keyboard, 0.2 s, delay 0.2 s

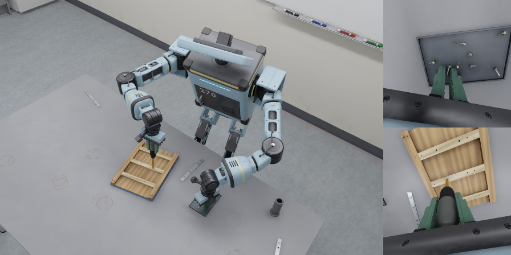R -100 1280 1144, 0 100 0, -87 0 48, 31. L 162 1436 934, 0 100 0, 81 0 58, 9. Base. Camera 2212, 5 70 71, 100 -7 0

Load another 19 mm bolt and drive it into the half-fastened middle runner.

R> x31
